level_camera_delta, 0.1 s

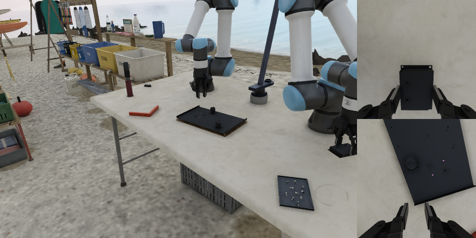R 99 483 1387, 0 100 -1, -88 0 -47, 33. L 574 515 821, 1 100 0, 22 0 -97, 58. Camera 590, -2 41 91, 100 6 0

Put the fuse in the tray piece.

R471498544501523500500 L465498539501527501490
